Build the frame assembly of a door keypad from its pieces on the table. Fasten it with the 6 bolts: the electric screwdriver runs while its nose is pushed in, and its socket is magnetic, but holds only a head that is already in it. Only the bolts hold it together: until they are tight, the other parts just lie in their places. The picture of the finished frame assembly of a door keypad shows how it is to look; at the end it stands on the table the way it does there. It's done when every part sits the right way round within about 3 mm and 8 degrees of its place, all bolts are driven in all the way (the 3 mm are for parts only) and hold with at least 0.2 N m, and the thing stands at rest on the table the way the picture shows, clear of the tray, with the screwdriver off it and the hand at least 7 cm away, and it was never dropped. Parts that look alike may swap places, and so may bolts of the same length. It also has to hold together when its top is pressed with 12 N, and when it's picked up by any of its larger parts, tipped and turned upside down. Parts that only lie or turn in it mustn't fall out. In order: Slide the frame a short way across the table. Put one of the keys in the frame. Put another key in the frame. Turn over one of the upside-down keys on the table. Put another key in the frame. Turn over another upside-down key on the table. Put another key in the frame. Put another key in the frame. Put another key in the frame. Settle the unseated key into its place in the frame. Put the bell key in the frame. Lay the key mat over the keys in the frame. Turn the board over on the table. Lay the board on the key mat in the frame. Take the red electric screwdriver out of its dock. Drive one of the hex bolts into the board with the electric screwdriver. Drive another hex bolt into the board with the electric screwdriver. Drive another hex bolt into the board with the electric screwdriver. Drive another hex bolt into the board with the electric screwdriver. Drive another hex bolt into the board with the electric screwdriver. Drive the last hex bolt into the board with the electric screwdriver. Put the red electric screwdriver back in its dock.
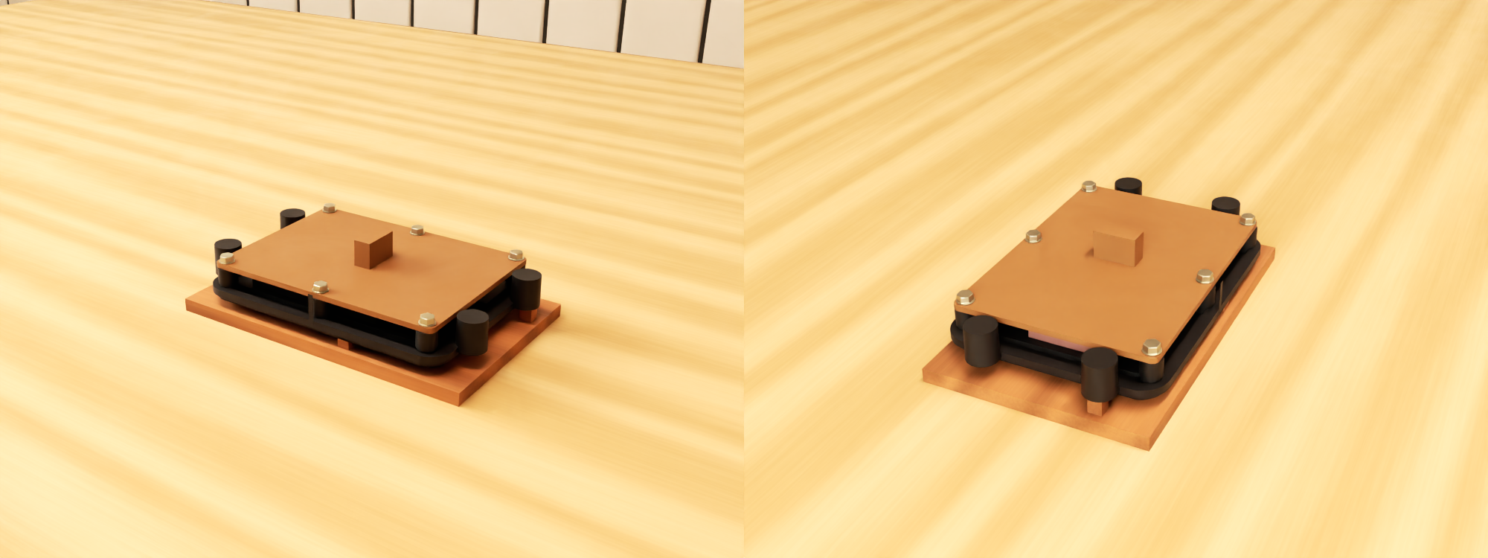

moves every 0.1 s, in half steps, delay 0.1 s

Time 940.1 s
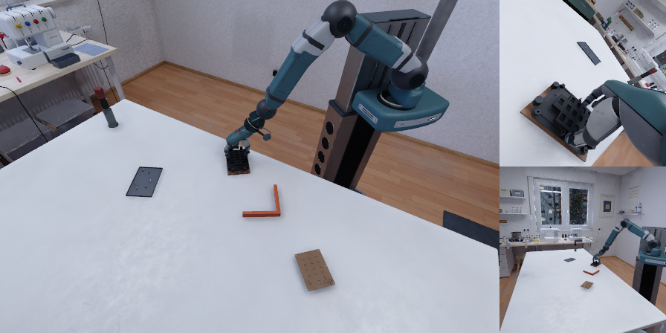C545 R493686454500600503401500488040t514509624i515583625m506545563e570560463

R498500501
R497502499
R499502498
R501502497
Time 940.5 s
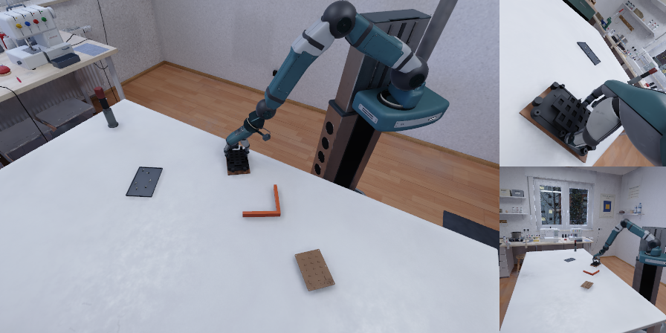C545 R493686454500600503401500488040t515509624i515583625m506545563e569560463

hold
R502502499
hold
hold
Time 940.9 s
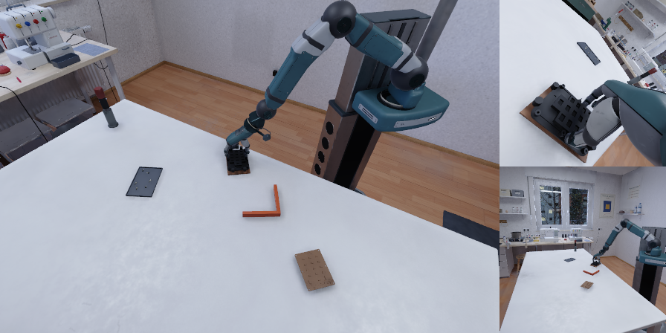C545 R493686454499600503401500488040t514509624i515583625m506545563e569560463

hold
R500502500
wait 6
R500504500
hold
R500506500
hold
Ri501489500
hold
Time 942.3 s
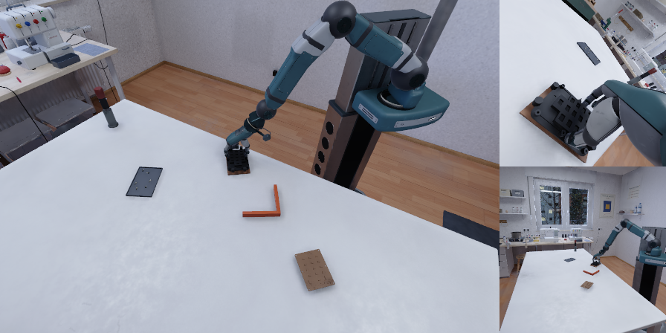C545 R493686454499600503401500488040t514509624i515583625m506545563e569560463

hold
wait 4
Rt501511500i501490500
Rt500505500i500496500
R500504500t500499500i500501500
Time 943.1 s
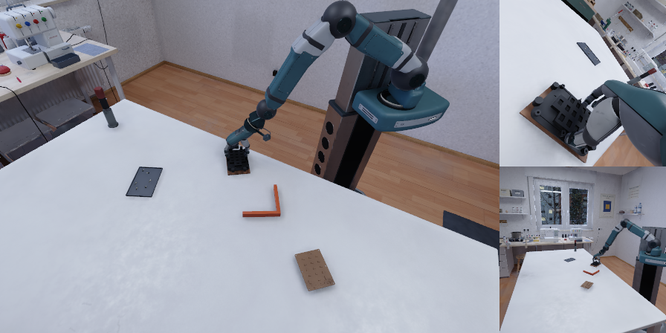C545 R493686454499600503401499488040t514509624i515583625m506545563e569560463

Rt500498500i500503500
R500502500t500496500i500505500
Rt500491500i500512500m500499504
Ri501512500m500499506
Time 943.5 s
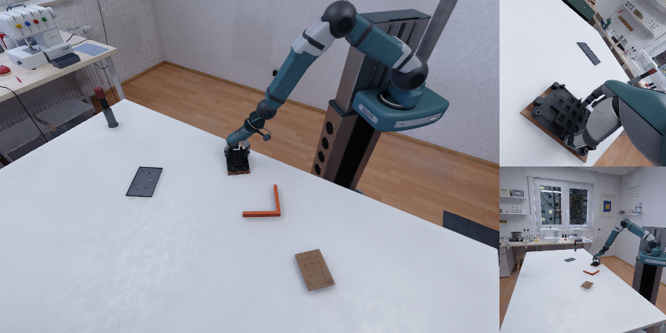C545 R493686453499600503401500488045t514505624i515586626m506545563e570560463

Rt501496500m500500507
Ri501501500m500500506
Ri500498500m500500505
Rm500499504
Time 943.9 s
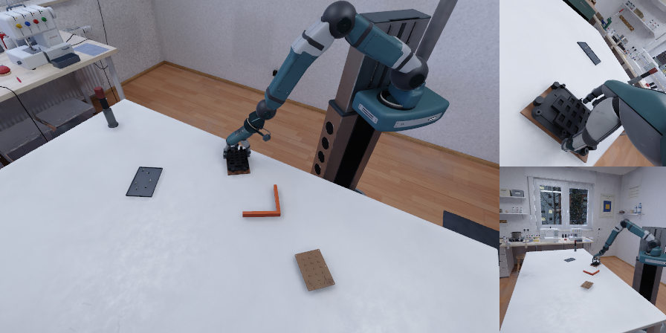C545 R493687453500600503401500488055t515499624i516595626m506544571e569560463

hold
R501498502m500500501
hold
R500500500
hold
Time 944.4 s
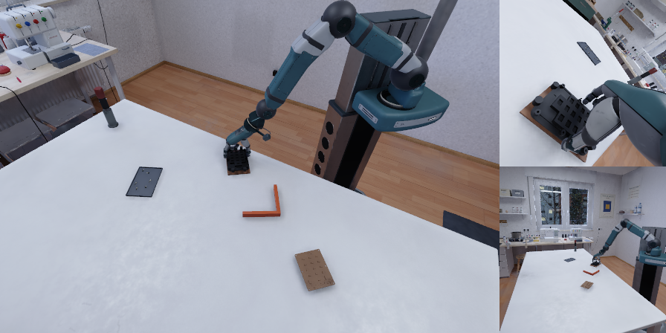C545 R493686454500600503401500488054t515499624i515594626m506543574e569560463

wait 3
R500496500
R500484500
R500474500
R490472503
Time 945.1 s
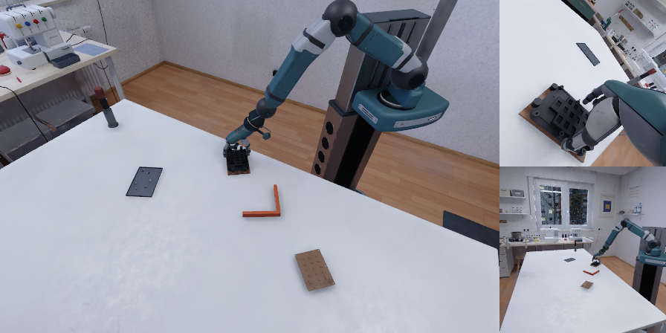C545 R493684454500600503401500488054t515499624i515594626m506543574e570559463

R475476508
R463484514500502500500
R456492519500504500500
R459496517
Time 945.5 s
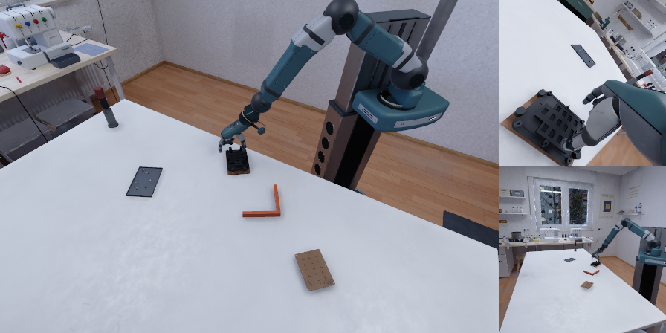C545 R487680456500600503401500490054t515499624i515594626m506543574e571558464

R468496512501502502500
R483498507
hold
R500500500500500500500
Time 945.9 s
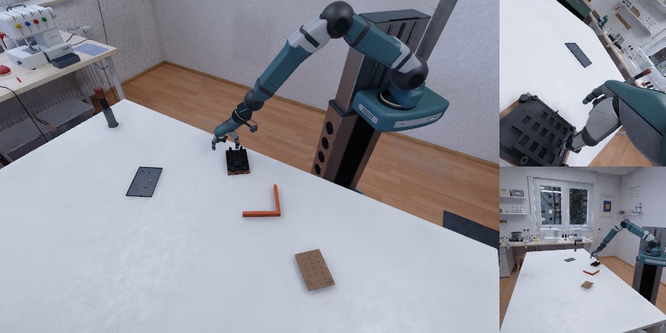C545 R481679458499600503400500491054t515499624i515594626m506543574e569561466

hold
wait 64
R498500501497504499500t500510500i500490500
R494498500491512499500t500512500i500489500
R491498499486518496500t500511500i500489500
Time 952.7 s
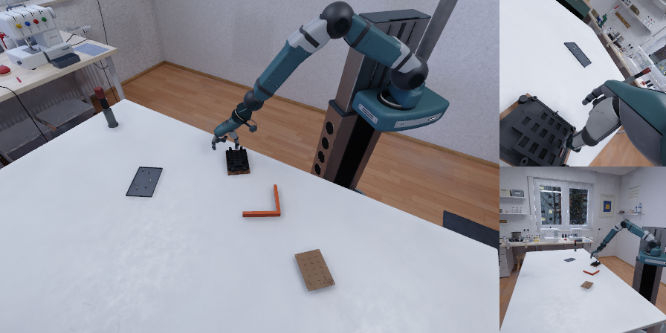C545 R481679458500600501400500493047t515504625i515589626m506543574e569561466

R491500497484522495500t500510500i500489500
R489500497484524495500t500510500i500488500
R487498498482526495500t500509500i500488500
R489498497482528495500t500509500i500494500
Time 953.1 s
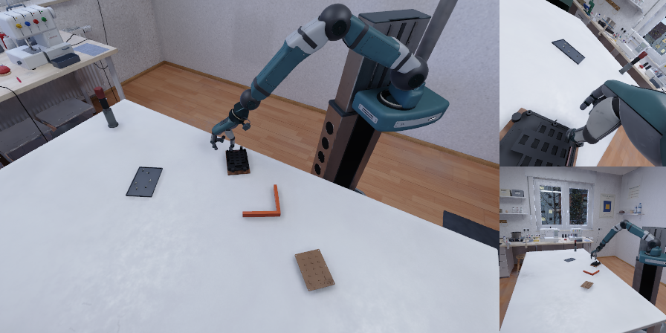C545 R479679457503599489401504510027t515517625i515574626m506543574e568563466

R489498497479530494500t500501500
R489500497479530494500t501505499i501491498m500500499
R489500497482530495500t501515496i502481495m500500497
R489500499482528495500t502524493i503474491m500500497
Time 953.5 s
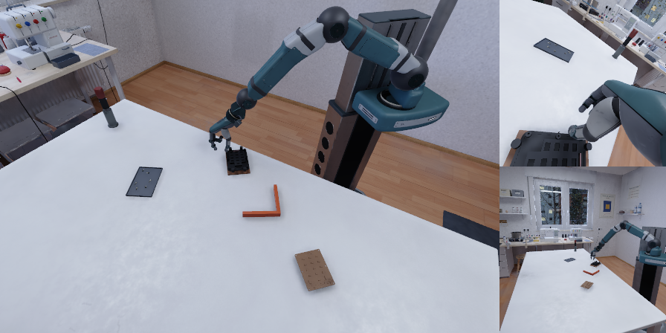C545 R476679455503596474406511532016t516523624i516566625m506543573e567564466

R489498497482530495500t501519495i502483494m500500497
R489498497482530495500t499492503i498515504m500500502
R489500497484530495500
R489500497483530493500
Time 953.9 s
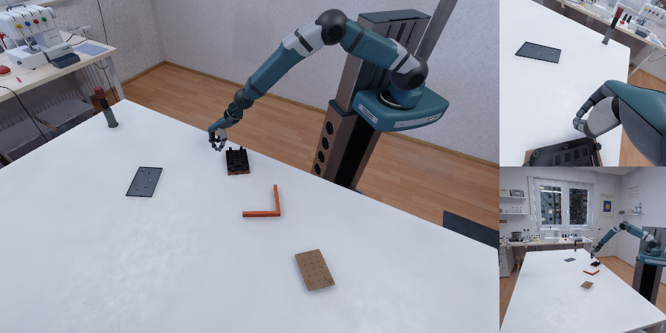C545 R473678454499592460416520550001t516534622i516557623m506543572e566566466

R489502497484530495500m500500502
R489500497484530495500
R490500495484530495500
R490500495484530495500
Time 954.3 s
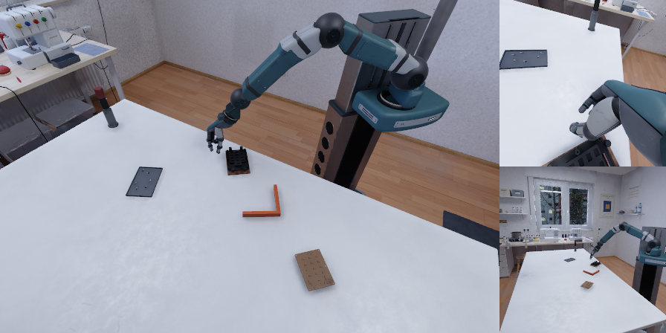C545 R471678453493586449430532564014t515527624i515567625m506543574e565568466

R490502495484530495500
R490500495484532495500
R490500495484532495500
R492502494486530494500
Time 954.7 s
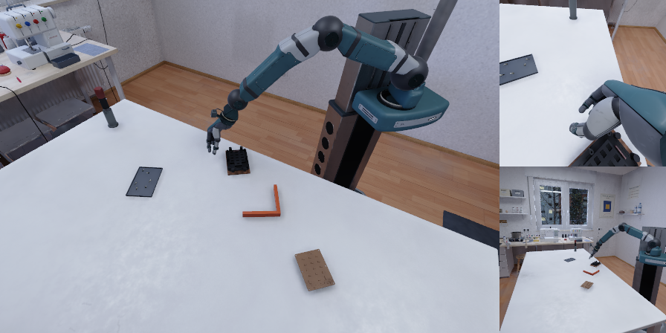C545 R468678451483579442448543574014t515526624i515567625m506543575e564570465

R492500494486530494500
R492500494486532494500
R489500493486532494500
R489500493486532494500
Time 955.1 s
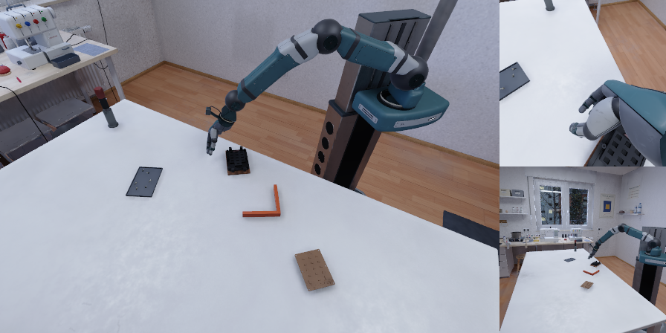C545 R466678450472573438469554578014t515526624i515567625m506543575e563572465

R489500493486532494500
R491500492486532494500
R489500491487532494500
R489500491487532494500
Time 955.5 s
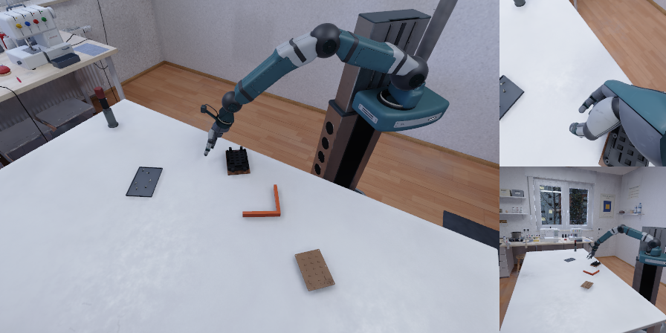C545 R463678448460568439491564577014t515526624i515567625m506543575e563575463

R491500490487532494500
R491500490487532494500
R491500490487532494500
R490498489487532494500
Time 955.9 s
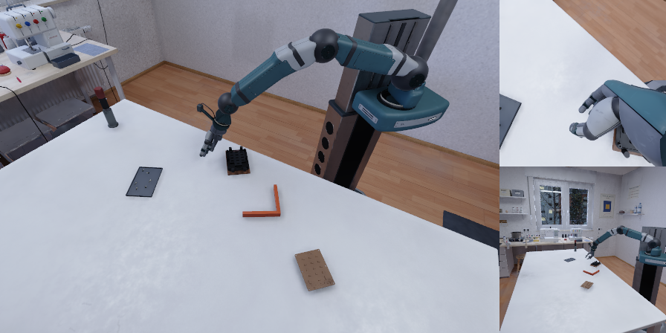C545 R460678446449565444513571570014t515526624i515567625m506543575e562578462

R490498489487532494500
R490498489489532493500
R488500489490532495500
R488500489490532495500
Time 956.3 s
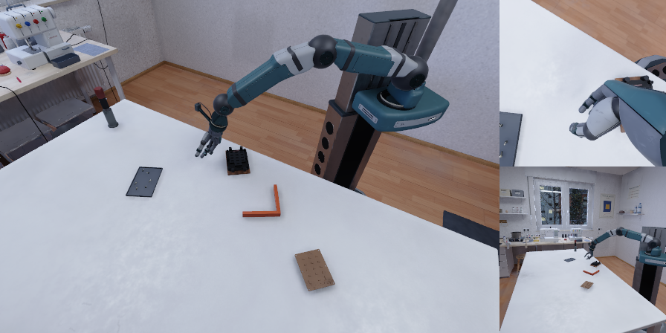C545 R457678444439563452532575558014t515526624i515567625m506543575e561582460

R488498489489534493500
R490498489489534493500
R490500489492532494500
R490500489492530494500
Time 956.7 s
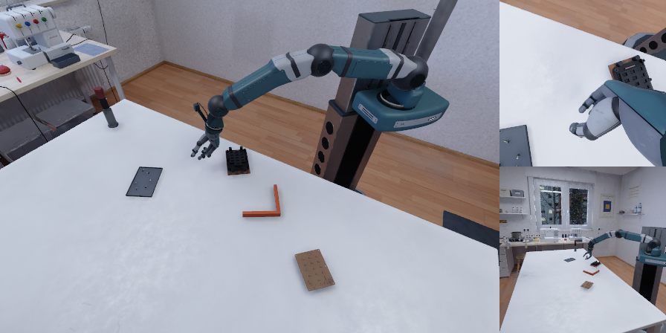C545 R455677442431563464549577541014t515526624i515567625m506543575e560588458

R490498489492528494500
R491498490494524496500
R493498492495520497500
R496500493497516497500
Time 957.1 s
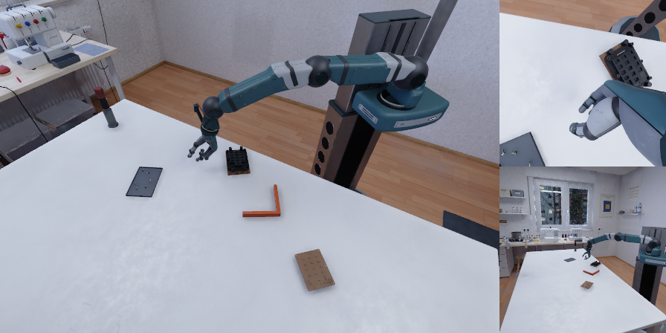C545 R452677440428564475559576527014t515526624i515567625m506543575e559596456

R497500497
hold
hold
hold
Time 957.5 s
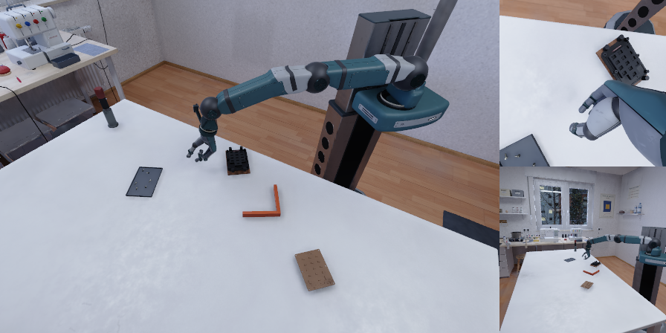C545 R452677440427565478561576523014t515526624i515567625m506543575e559601455

hold
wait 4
R501500497 B500500504
R505500484500498500500 B500500513
R509500463500494500500 B500500525
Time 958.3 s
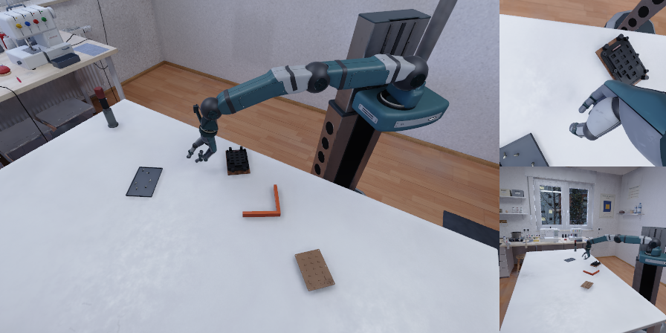C545 R452677438427565478561576523014t515526624i515567625m506543575e559601455

R515498447500492500500 B500500537
R519500443500492500500 B500500547
R521498443500492500500 B500500555
R522500450500492500500 B500500562
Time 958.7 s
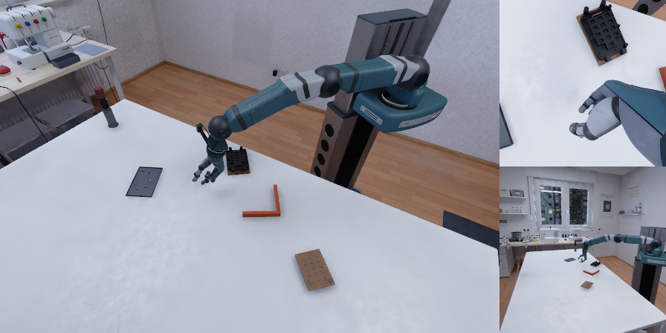C545 R464677405433565465556576534014t515526624i515567625m506543575e564598442

R521500456500492500500 B500500568
R522500463500492500500 B500500574
R520498471500494500500 B500500577
R518498480500496500500 B500500578
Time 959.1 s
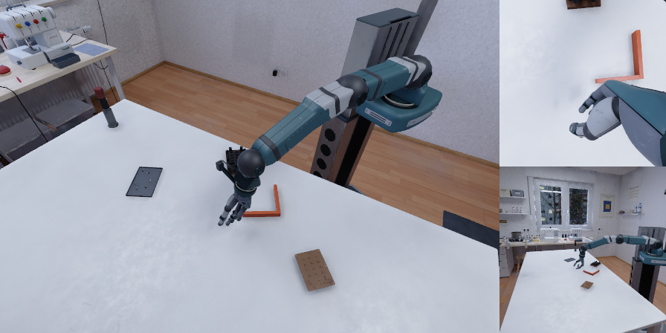C545 R491677361444565448544576548014t515526624i515567625m506543575e576596424

R511500489 B500500577
B500500576
R498500502 B500500573
R492500508500502500500 B500500567
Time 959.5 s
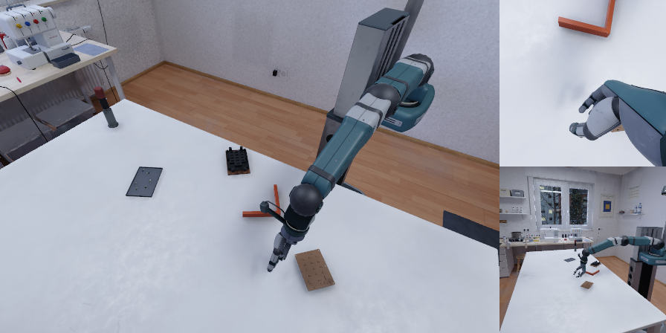C545 R525677329459565436532576557014t515526624i515567625m506543575e594595410

R483500514500504500500 B500500561
R472500518500504500500 B500500553
R463500522499506502500 B500500544
R456500524499508502500 B500500533
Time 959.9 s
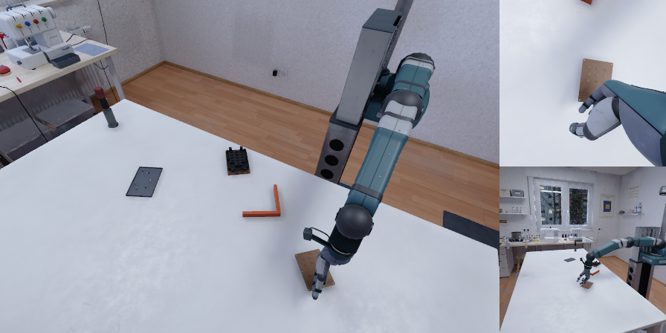C545 R550677314469565431523576561014t515526624i515567625m506543575e606596404

R452498525500508500500 B500500523
R447500529500510500500 B500500511
R445500530500510500500 B503500503
R451500528500508500500 B512500498
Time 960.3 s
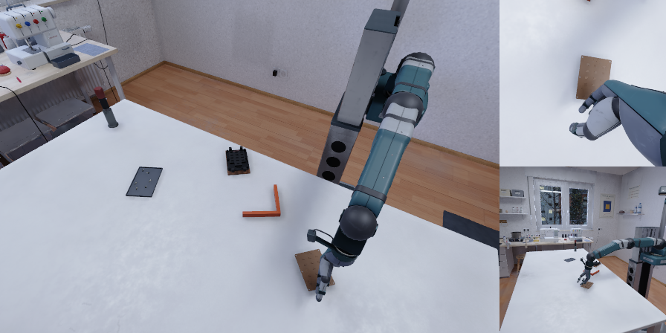C545 R548677314468565431523576560014t515526624i515567625m506543575e608598404

R466500520500506500500 B525500497
R480500512 B536500496
R490500506500502500500 B546500495
R493500505500502500500 B554500494
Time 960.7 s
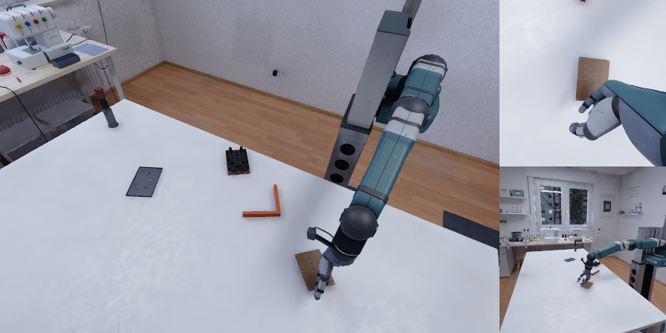C545 R551677314465565432526576560014t515526624i515567625m506543575e612601402

R495498504 B560499493
R496498503 B563499493
R496500503 B564500494
R504500497 B562500495
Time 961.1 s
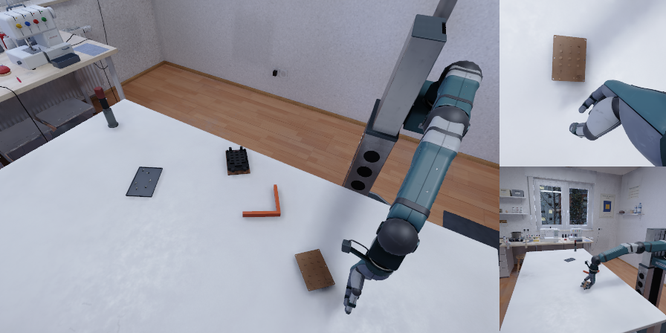C545 R570677305463565433528576559014t515526624i515567625m506543575e633601392

R503500499 B559500494
R499500502 B552500494
B544500495
R500500500 B534500496
